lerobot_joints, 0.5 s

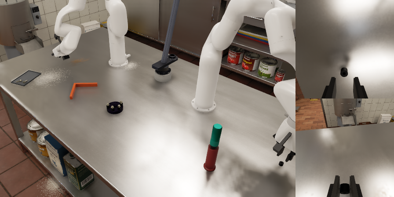R joints -26 4 9 154 -83 57 154, 324 -583 76, -15 -82 -55, -98 18 0, 16. L joints 61 -18 -136 129 -20 39 -71, 179 778 68, 0 0 -100, -18 -98 0, 29. Camera 1080 886 861, -59 -55 -59, -68 73 0
{"right_j1.pos": -26.4, "right_j2.pos": 3.8, "right_j3.pos": 9.1, "right_j4.pos": 154.0, "right_j5.pos": -82.7, "right_j6.pos": 57.1, "right_j7.pos": 153.6, "right_grip.pos": 18, "left_j1.pos": 60.9, "left_j2.pos": -18.4, "left_j3.pos": -135.9, "left_j4.pos": 129.1, "left_j5.pos": -20.0, "left_j6.pos": 39.1, "left_j7.pos": -70.9, "left_grip.pos": 33}

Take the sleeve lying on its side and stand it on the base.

{"right_j1.pos": -16.3, "right_j2.pos": -13.0, "right_j3.pos": 16.1, "right_j4.pos": 158.6, "right_j5.pos": -52.5, "right_j6.pos": 55.3, "right_j7.pos": 137.3, "right_grip.pos": 14, "left_j1.pos": 60.9, "left_j2.pos": -18.4, "left_j3.pos": -136.0, "left_j4.pos": 129.1, "left_j5.pos": -20.0, "left_j6.pos": 39.2, "left_j7.pos": -70.9, "left_grip.pos": 33}
